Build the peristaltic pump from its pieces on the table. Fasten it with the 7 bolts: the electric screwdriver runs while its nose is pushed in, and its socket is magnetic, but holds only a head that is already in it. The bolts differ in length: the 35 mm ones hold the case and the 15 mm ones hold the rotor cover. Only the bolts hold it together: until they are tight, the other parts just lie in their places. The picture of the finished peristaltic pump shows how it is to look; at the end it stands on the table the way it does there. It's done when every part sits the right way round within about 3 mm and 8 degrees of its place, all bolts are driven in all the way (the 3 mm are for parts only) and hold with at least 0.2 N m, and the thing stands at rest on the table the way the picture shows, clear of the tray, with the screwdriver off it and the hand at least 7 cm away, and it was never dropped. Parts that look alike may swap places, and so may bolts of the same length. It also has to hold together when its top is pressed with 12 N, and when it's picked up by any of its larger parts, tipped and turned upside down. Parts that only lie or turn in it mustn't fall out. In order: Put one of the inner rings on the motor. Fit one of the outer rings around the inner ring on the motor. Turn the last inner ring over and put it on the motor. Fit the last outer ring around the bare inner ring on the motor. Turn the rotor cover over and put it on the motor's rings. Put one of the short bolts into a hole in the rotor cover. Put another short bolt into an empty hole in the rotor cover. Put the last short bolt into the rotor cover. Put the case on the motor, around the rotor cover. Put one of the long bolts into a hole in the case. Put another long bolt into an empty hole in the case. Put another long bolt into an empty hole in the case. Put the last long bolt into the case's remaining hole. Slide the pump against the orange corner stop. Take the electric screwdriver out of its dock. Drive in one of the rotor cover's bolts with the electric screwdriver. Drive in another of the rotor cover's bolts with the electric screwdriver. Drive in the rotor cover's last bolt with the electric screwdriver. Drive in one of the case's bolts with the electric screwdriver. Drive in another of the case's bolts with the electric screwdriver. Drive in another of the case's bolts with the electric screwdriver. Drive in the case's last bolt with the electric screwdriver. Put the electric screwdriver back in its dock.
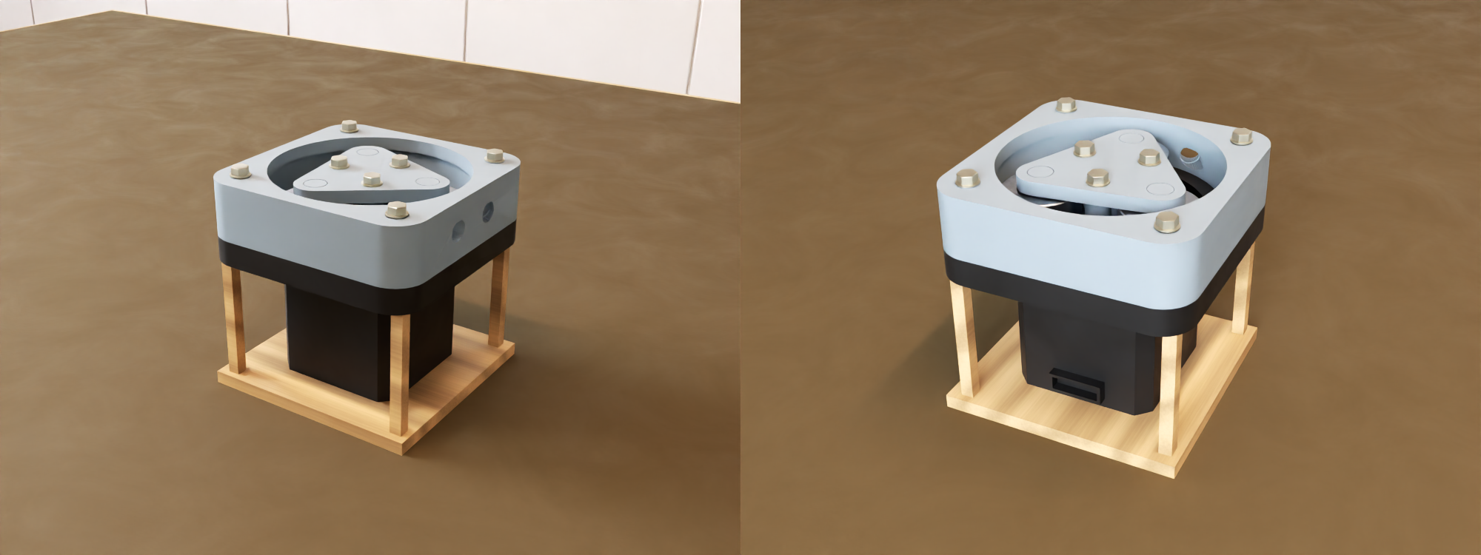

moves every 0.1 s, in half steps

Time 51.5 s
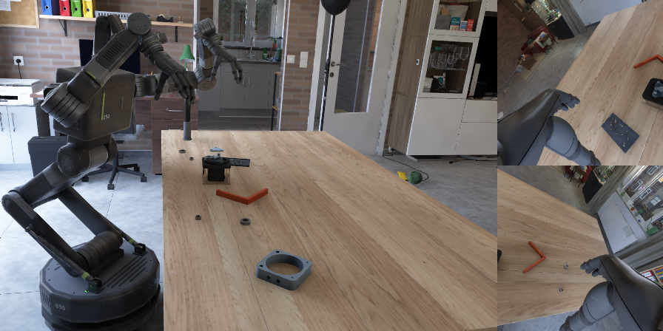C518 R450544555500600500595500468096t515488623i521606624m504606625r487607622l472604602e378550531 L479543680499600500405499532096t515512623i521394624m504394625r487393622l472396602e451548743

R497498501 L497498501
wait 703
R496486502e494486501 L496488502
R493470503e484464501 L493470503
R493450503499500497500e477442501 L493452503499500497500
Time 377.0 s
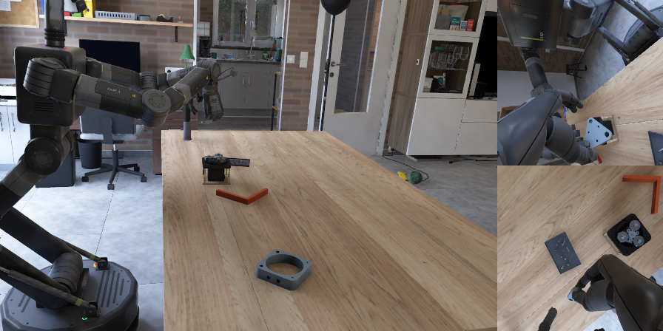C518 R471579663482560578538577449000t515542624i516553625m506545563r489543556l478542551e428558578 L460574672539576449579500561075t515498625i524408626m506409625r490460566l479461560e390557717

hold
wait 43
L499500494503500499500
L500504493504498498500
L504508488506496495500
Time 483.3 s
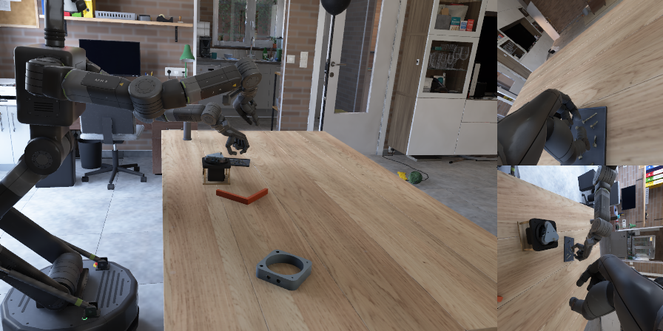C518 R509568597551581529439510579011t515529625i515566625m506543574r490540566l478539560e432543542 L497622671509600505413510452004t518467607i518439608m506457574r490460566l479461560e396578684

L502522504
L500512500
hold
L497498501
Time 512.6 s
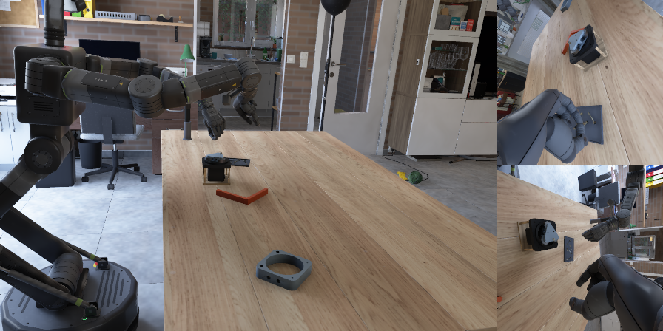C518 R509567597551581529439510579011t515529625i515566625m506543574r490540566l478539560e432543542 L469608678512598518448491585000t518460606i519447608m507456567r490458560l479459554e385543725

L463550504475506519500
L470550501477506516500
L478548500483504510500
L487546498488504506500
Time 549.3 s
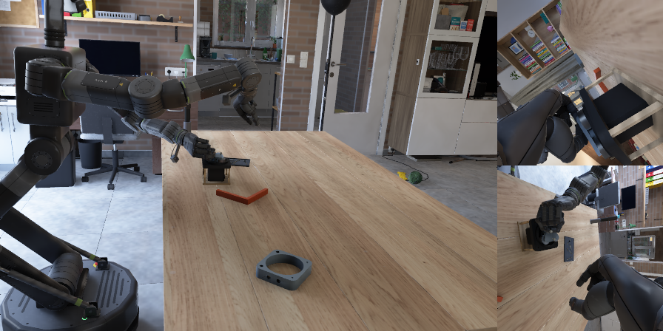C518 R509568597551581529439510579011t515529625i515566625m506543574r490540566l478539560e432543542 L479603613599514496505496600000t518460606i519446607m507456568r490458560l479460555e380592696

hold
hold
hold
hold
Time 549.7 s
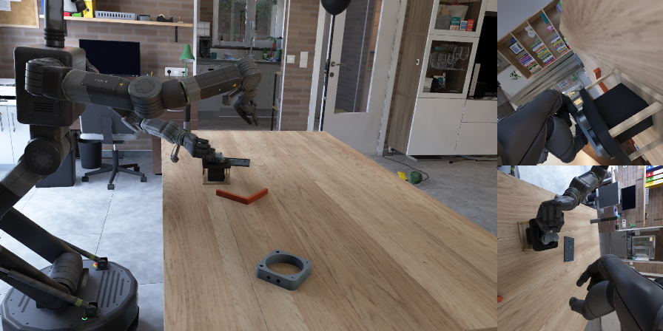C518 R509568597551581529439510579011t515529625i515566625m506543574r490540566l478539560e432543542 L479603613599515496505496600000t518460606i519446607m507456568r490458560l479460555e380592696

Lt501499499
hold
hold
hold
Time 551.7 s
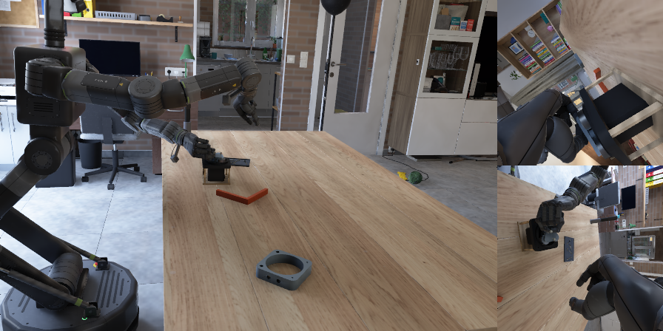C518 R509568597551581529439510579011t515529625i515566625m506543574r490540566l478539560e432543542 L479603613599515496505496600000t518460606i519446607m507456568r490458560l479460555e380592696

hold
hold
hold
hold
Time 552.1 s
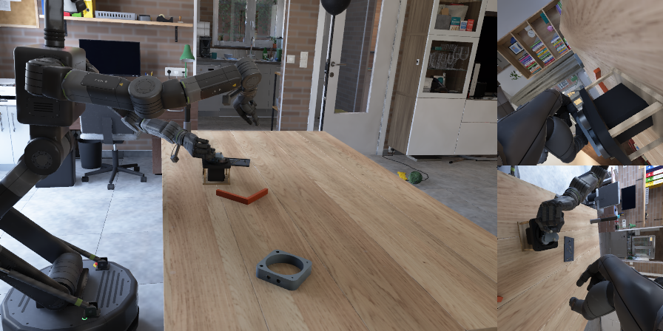C518 R509568597551581529439510579011t515529625i515566625m506543574r490540566l478539560e432543542 L479603613599515496505496600000t518460606i519446607m507456568r490458560l479460555e380592696

hold
hold
Li500501500
Lt500501500i500499500
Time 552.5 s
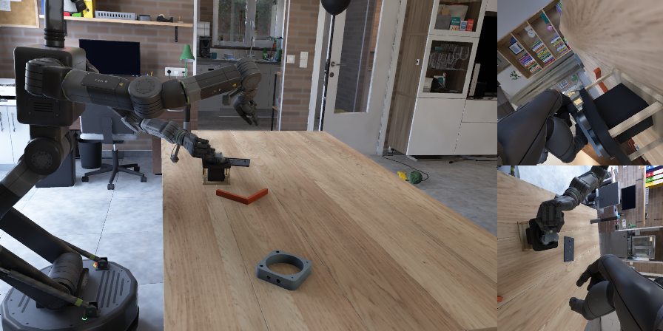C518 R509568597551581529439510579011t515529625i515566625m506543574r490540566l478539560e432543542 L479603613599515496505496600000t518460606i519446607m507456568r490458560l479460555e380592696

hold
hold
hold
hold
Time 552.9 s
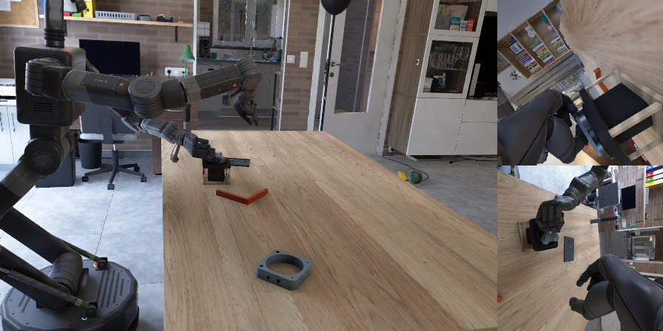C518 R509568597551581529439510579011t515529625i515566625m506543574r490540566l478539560e432543542 L479603613599515496505496600000t518460606i519445607m507456568r490458560l479460555e380592696

hold
hold
hold
Li500499500
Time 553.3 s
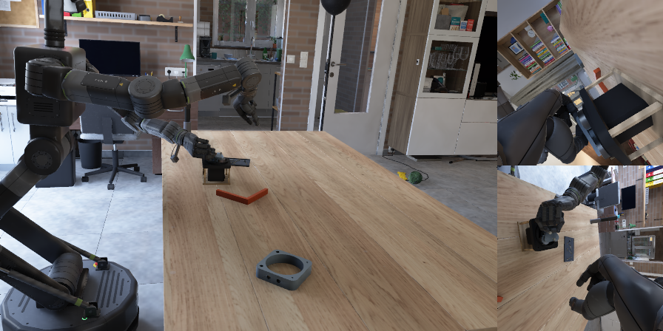C518 R509568597551581529439510579011t515529625i515566625m506543574r490540566l478539560e432543542 L479603613599515496505496600000t518460606i519445607m507456568r490458560l479460555e380592696

hold
Lt501501500
hold
hold
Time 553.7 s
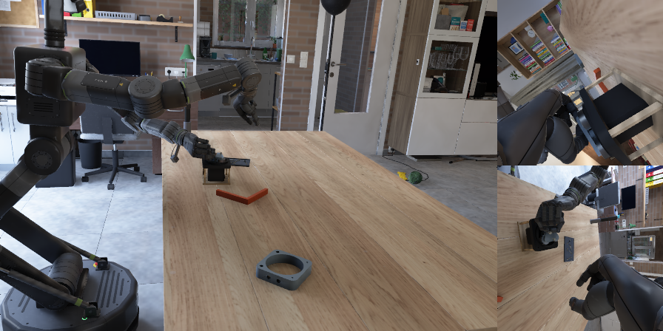C518 R509568597551581529439510579011t515529625i515566625m506543574r490540566l478539560e432543542 L479603613599515496505496600000t518461606i519444607m507456568r490458560l479460555e380592696

Lt500501500
hold
hold
Li499501500
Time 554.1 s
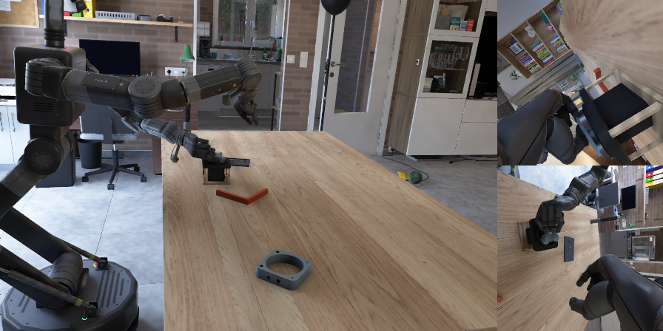C518 R509568597551581529439510579011t515529625i515566625m506543574r490540566l478539560e432543542 L479603613599515496505496600000t518462606i519444607m507456568r490458560l479460555e380592696

hold
Lt500500501
hold
hold
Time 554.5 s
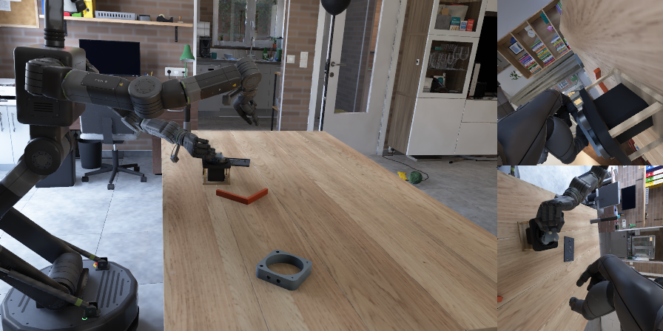C518 R509568597551581529439510579011t515529625i515566625m506543574r490540566l478539560e432543542 L479603613599515496505496600000t518462606i519444607m507456568r490458560l479460555e380592696

Lt500499500
hold
hold
hold
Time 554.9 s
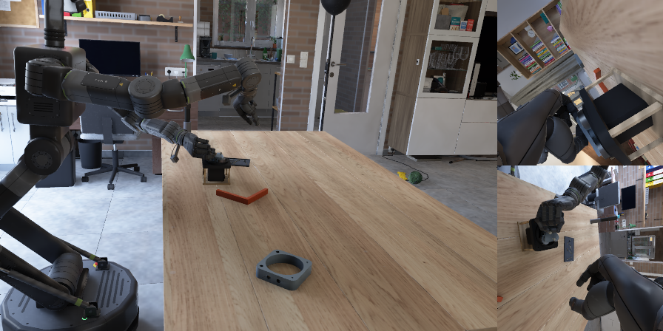C518 R509568597551581529439510579011t515529625i515566625m506543574r490540566l478539560e432543542 L479604613599515496505496600000t518461606i519444607m507456568r490458560l479460555e380592696

hold
hold
hold
Lt501500499
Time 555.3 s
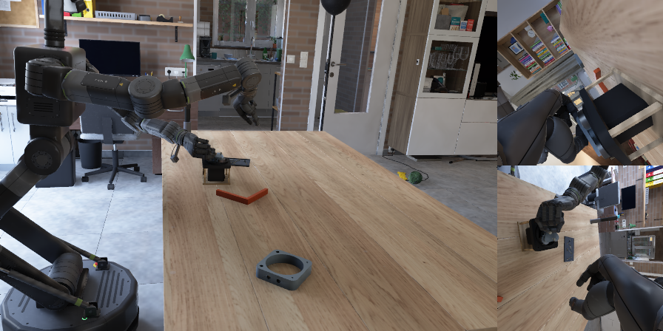C518 R509568597551581529439510579011t515529625i515566625m506543574r490540566l478539560e432543542 L479603613599515496505496600000t518461606i519444607m507456568r490458560l479460555e380592696

hold
hold
Li500501499
Lt500499500
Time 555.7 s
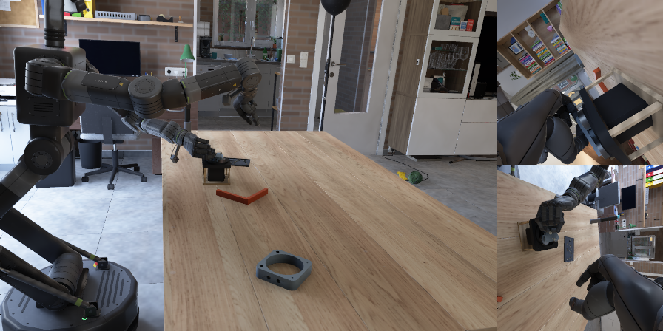C518 R509568597551581529439510579011t515529625i515566625m506543574r490540566l478539560e432543542 L479603613599515496505496600000t518461605i519445607m507456568r490458560l479460555e380592696

hold
hold
hold
hold
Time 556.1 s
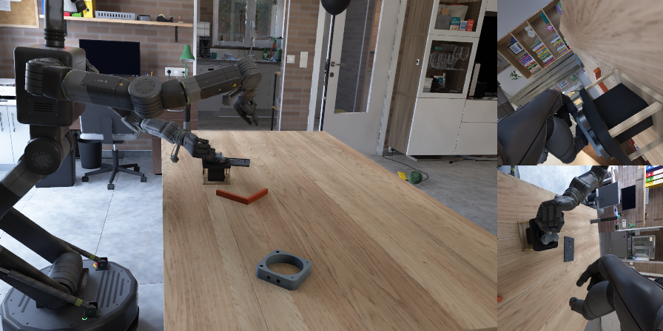C518 R509568597551581529439510579011t515529625i515566625m506543574r490540566l478539560e432543542 L479603613599515496505496600000t518461605i519445607m507456568r490458560l479460555e380592696

hold
hold
hold
hold
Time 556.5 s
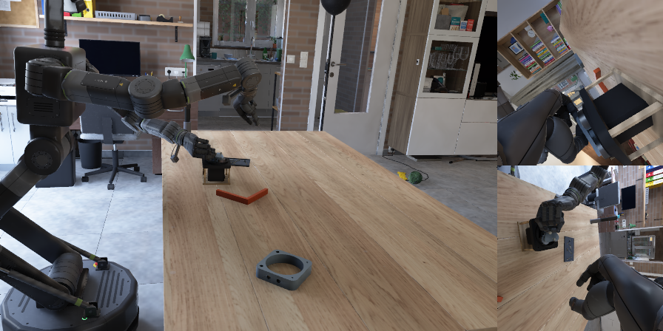C518 R509568597551581529439510579011t515529625i515566625m506543574r490540566l478539560e432543542 L479603613599515496505496600000t518461605i519445607m507456568r490458560l479460555e380592696

hold
Lt500501500
Li499500500
hold
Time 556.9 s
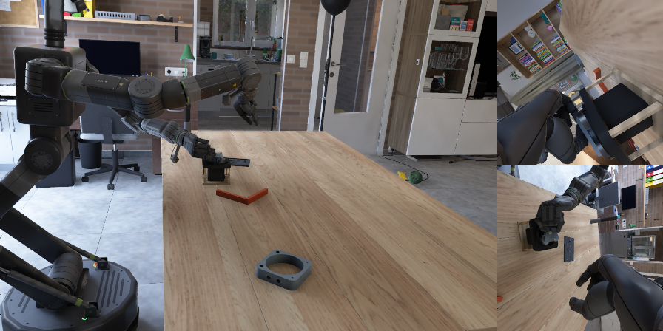C518 R509568597551581529439510579011t515529625i515566625m506543574r490540566l478539560e432543542 L479604613599515496505496600000t518461605i519445607m507456568r490458560l479460555e380592696

hold
hold
hold
Lt500499500
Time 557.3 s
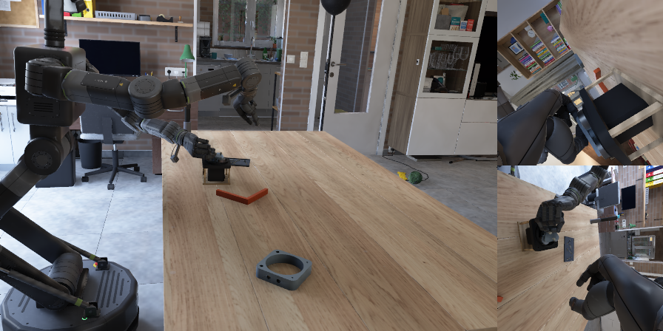C518 R509568597551581529439510579011t515529625i515566625m506543574r490540566l478539560e432543542 L479604613599515496505496600000t518461605i519444607m507456568r490458560l479460555e380592696

hold
Lt500499501i499500501
hold
hold
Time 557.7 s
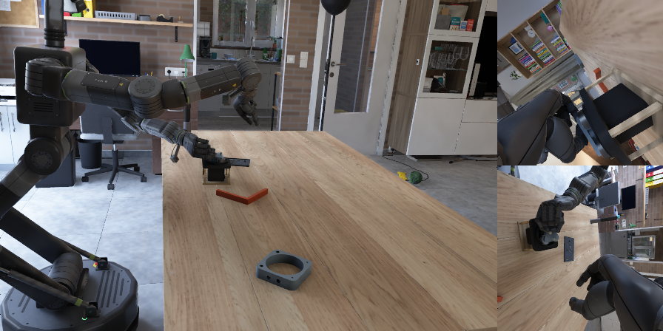C518 R509568597551581529439510579011t515529625i515566625m506543574r490540566l478539560e432543542 L479603613599515496505496600000t518460606i519444608m507456568r490458560l479460555e380592696

hold
Li500501499
Lt501501499
hold
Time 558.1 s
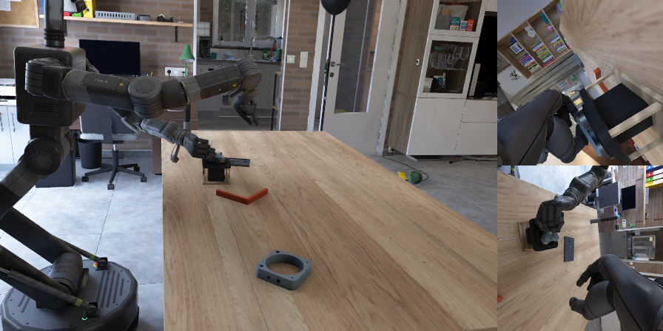C518 R509568597551581529439510579011t515529625i515566625m506543574r490540566l478539560e432543542 L479603613599515496505496600000t518461606i519444608m507456568r490458560l479460555e380592696

hold
hold
hold
hold
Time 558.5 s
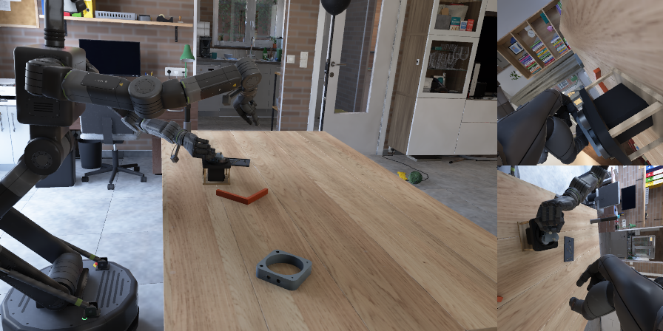C518 R509568597551581529439510579011t515529625i515566625m506543574r490540566l478539560e432543542 L479603613599515496505496600000t518461605i519445607m507456568r490458560l479460555e380592696

hold
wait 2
Li500500499
hold
Lt500499500
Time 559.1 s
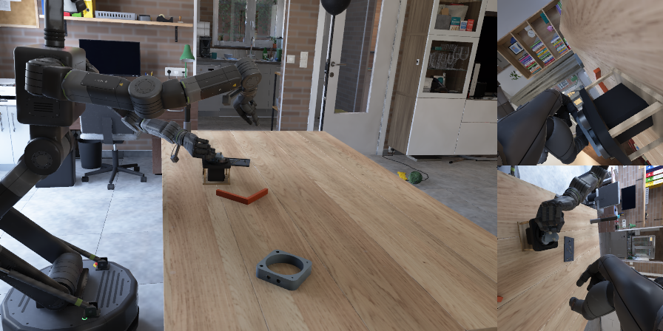C518 R509568597551581529439510579011t515529625i515566625m506543574r490540566l478539560e432543542 L479603613599515496505496600000t518461605i519444607m507456568r490458560l479460555e380592696

Lt500499501
hold
hold
Li500501500
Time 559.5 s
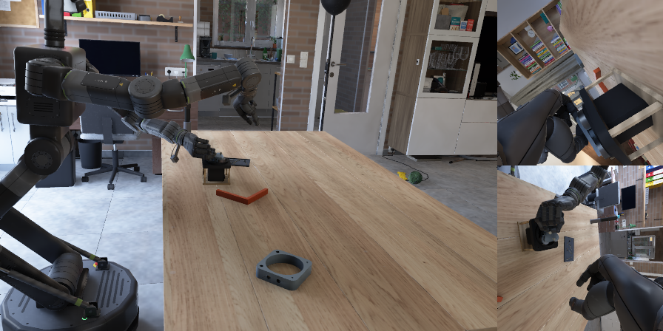C518 R509568597551581529439510579011t515529625i515566625m506543574r490540566l478539560e432543542 L479603613599515496505496600000t518460606i519444607m507456568r490458560l479460555e380592696

hold
hold
Lt500501499i500501500
hold
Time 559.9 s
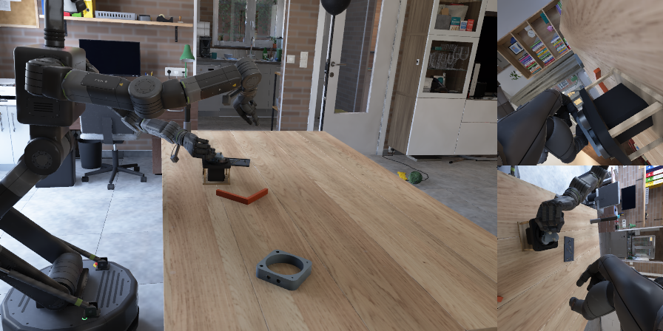C518 R509568597551581529439510579011t515529625i515566625m506543574r490540566l478539560e432543542 L479603613599515496505496600000t518461606i519445607m507456568r490458560l479460555e380592696

hold
hold
Li499500500
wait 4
Lt500499500
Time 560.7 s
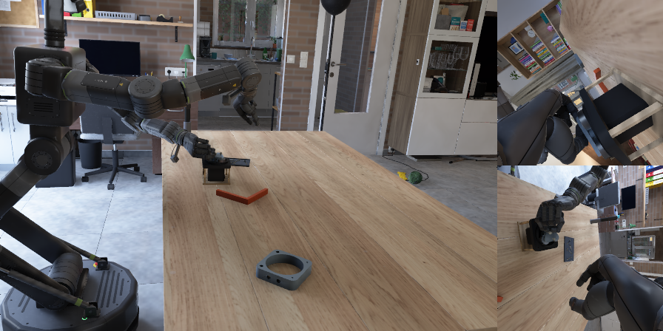C518 R509568597551581529439510579011t515529625i515566625m506543574r490540566l478539560e432543542 L479604613599515496505496600000t518461605i519445607m507456568r490458560l479460555e380592696

hold
Lt501499501
hold
hold
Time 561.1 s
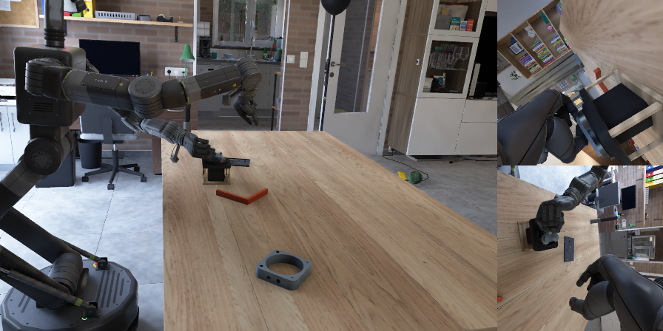C518 R509568597551581529439510579011t515529625i515566625m506543574r490540566l478539560e432543542 L479603613599515496505496600000t518461606i519445607m507456568r490458560l479460555e380592696

hold
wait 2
Lt500500499
hold
Lt500501499
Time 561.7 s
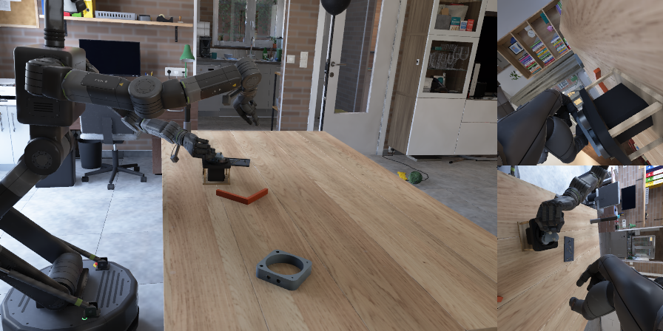C518 R509568597551581529439510579011t515529625i515566625m506543574r490540566l478539560e432543542 L479603613599515496505496600000t518461606i519445607m507456568r490458560l479460555e380592696

Lt500501500
hold
hold
hold
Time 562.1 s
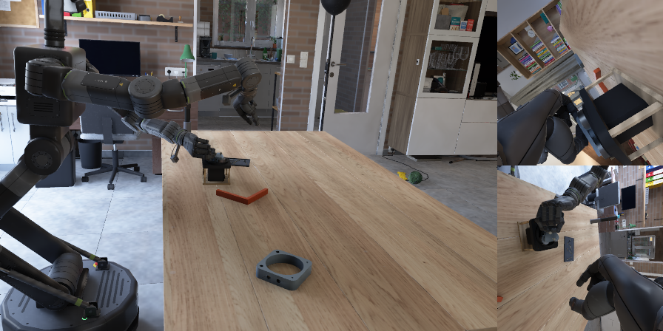C518 R509568597551581529439510579011t515529625i515566625m506543574r490540566l478539560e432543542 L479603613599515496505496600000t518461605i519445607m507456568r490458560l479460555e380592696

hold
hold
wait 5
Lt500499501
hold
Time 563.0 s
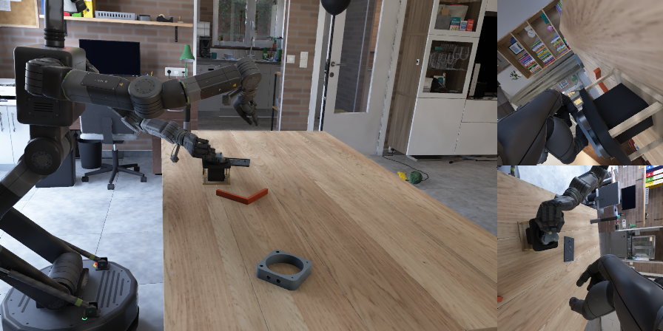C518 R509568597551581529439510579011t515529625i515566625m506543574r490540566l478539560e432543542 L479603613599515496505496600000t518461606i519445607m507456568r490458560l479460555e380592696

hold
hold
Lt501500500
Lt501502499i500499500
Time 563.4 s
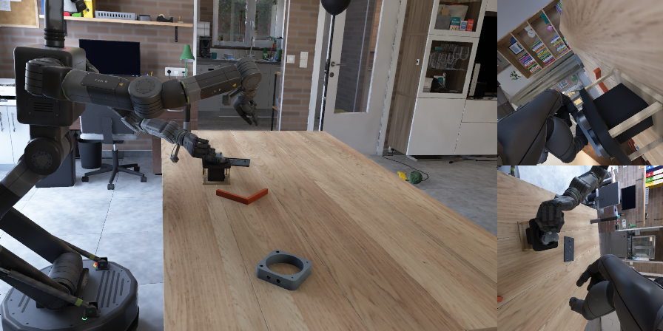C518 R509568597551581529439510579011t515529625i515566625m506543574r490540566l478539560e432543542 L479603613599515496505496600000t518460606i519445607m507456568r490458560l479460555e380592696

Lt501508500i499493500m500500501r500500501l500500501
Lt500510501i498492500m500501503r500500502l500500502
Lt500509501i499494500m500501504l500500503
Lt500506500i500499500m499500504r500500502l500500502
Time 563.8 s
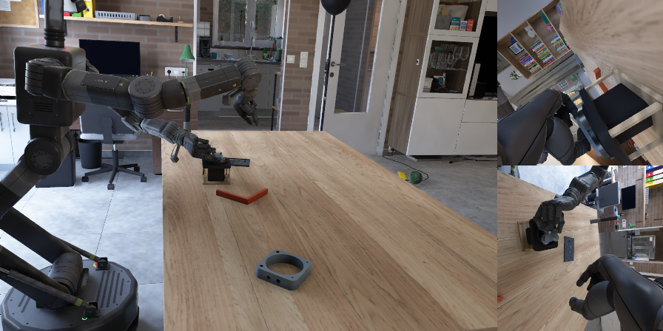C518 R509568597551581529439510579011t515529625i515566625m506543574r490540566l478539560e432543542 L479604613599515496505496600007t518469607i518437607m507457571r490458562l478460556e380592696

Lt500503500m499499503r500500502l500500502
Lt499501499r500500502
L497496501r500500502
L496496499t500498500m500500501l500501501
L493492500t500497501r500501502l501501501
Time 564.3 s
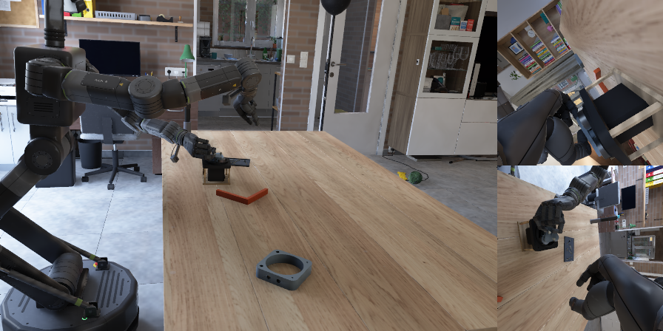C518 R509568597551581529439510579011t515529625i515566625m506543574r490540566l478539560e432543542 L479603613599515496505496600010t517471606i518437607m506456574r490459565l478460559e380592696

L492490502t500497501
L489482502
L486474503500498500500i500501501
L488458506498496503500t500500499i500501500
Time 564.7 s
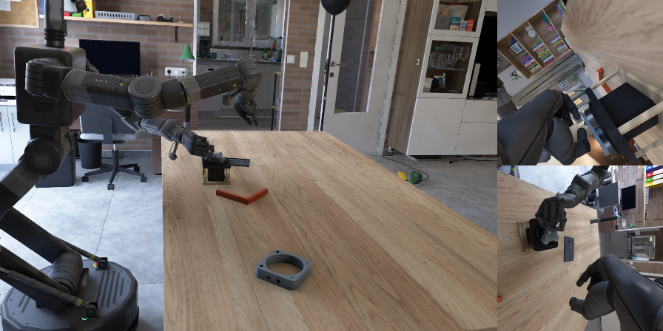C518 R509568597551581529439510579011t515529625i515566625m506543574r490540566l478539560e432543542 L477600613599515496504496600007t517469607i518438608m506457574r490460566l479461559e380592697

L495444511497494508500t501495498i501505498m500500498r500500498l500500499
L503430517494490513500t501490495i501509495m500500497r500500497l500500497
L508420520490486518500t501489495i502510495m500500497r500500497
L516412526486480520500t499503502i499497502m500500502r500500502l500500501
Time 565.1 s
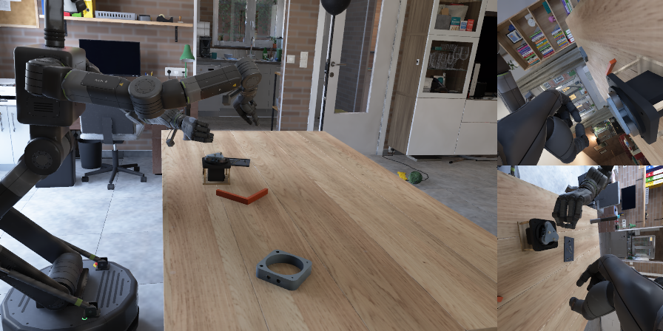C518 R509568597551581529439510579011t515529625i515566625m506543574r490540566l478539560e432543542 L477588616597523502498500600000t518460602i519446604m506457571r490460563l479461557e384585701

L522408528484478523500t499507504m500500502r500500502l500500502
L526410530483476525500m500500502r500500502
L527412531483476525500m500500501l500500501
L524422532483474525500
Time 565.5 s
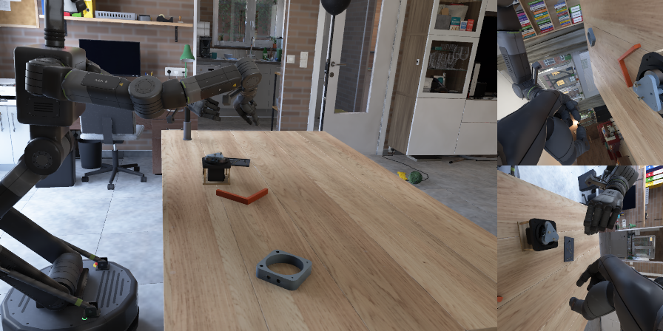C518 R509568597551581529439510579011t515529625i515566625m506543574r490540566l478539560e432543542 L482572621591538513483509598003t517466606i518440608m506457573r490460566l479461559e392575699

L520428534481474524500
L518438534481472524500
L518446534482472522500
L517452531482472519500
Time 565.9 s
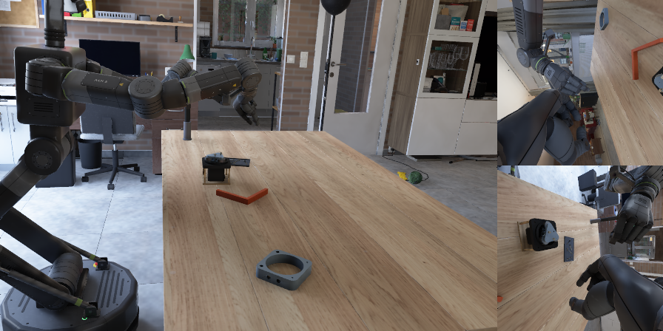C518 R509568597551581529439510579011t515529625i515566625m506543574r490540566l478539560e432543542 L487558630578558524460516590004t517467606i518439608m506457574r490460566l479461559e399566696

L514456532482472519500
L513462534483470517500
L512464532481470516500
L512472532480470515500
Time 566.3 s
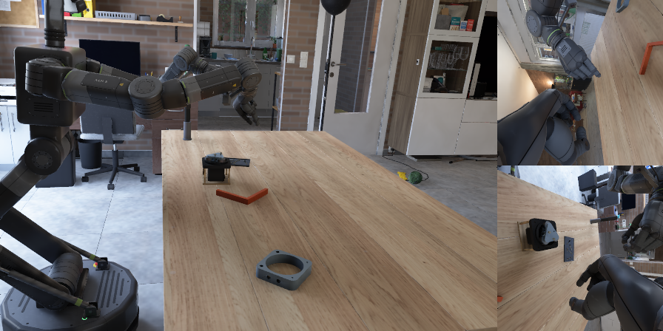C518 R509568597551581529439510579011t515529625i515566625m506543574r490540566l478539560e432543542 L490552636563571531440520577004t517467606i518439608m506457574r490460566l479461559e402560691

L510476531480470515500
L508482530483468515500
L507484529484468513500
L506490531482468512500
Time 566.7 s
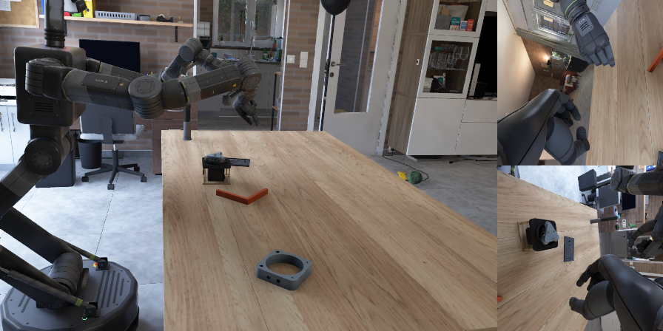C518 R509568597551581529439510579011t515529625i515566625m506543574r490540566l478539560e432543542 L492548642547582533422521559004t517467606i518439608m506457574r490460566l479461559e405556687

L506494531482468512500
L504500529482468512500
L501506530483466510500
L501512530483464507500
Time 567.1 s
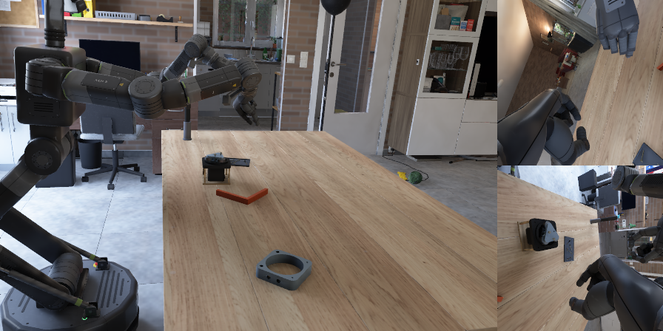C518 R509568597551581529439510579011t515529625i515566625m506543574r490540566l478539560e432543542 L492549648534589531410520539004t517467606i518439608m506457574r490460566l479461559e406554685

L501518527483466507500
L499526526484466509500
L499528526484466509500
L501534527484466506500
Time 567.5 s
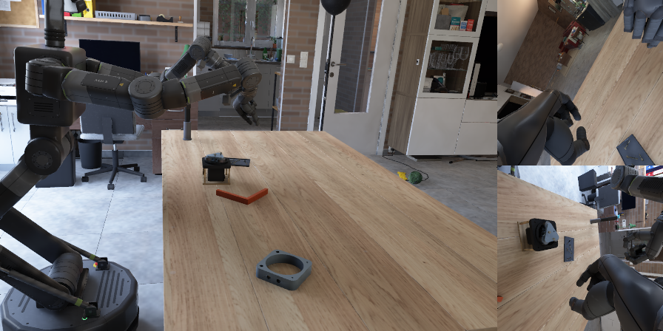C518 R509568597551581529439510579011t515529625i515566625m506543574r490540566l478539560e432543542 L492555653519595526402517510004t517467606i518439608m506457574r490460566l479461559e407555682

L499538529485464504500
L496542527485464504500
L495544525485464504500
L496552527488464504500
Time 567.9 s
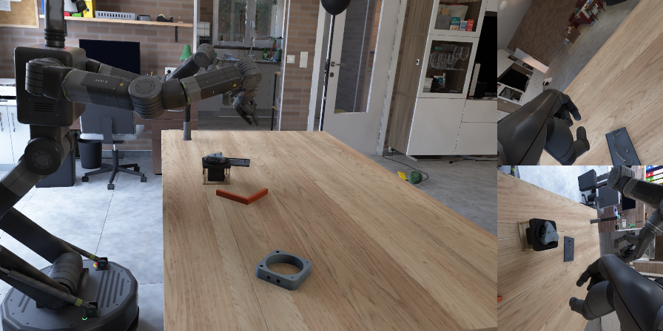C518 R509568597551581529439510579011t515529625i515566625m506543574r490540566l478539560e432543542 L492563658510597520402513486004t517467606i518439608m506457574r490460566l479461559e406559681

L498556528489464502500
L496566527488464504500e492522497
L493568524487464501500
L490576525489462502500
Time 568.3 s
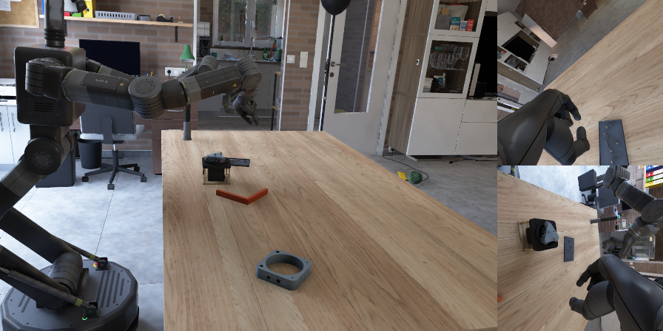C518 R509567597551581529439510579011t515529625i515566625m506543574r490540566l478539560e432543542 L492576663503599513409508460004t517467606i518439608m506457574r490460566l479461559e404564680

L491580523490462500500
L492586522490464500500
L492594519491464499500
L492598519491466499500
